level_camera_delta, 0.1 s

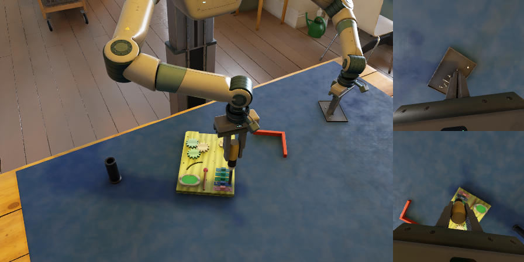R 117 795 710, 0 100 -1, -96 0 -29, 34. L 612 960 1124, -6 100 6, -75 -1 -66, 2. Base. Camera 1736, 0 69 72, 100 0 0

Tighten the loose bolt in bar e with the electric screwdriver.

R500506500500500500466 L500500499500500500498 B500500500
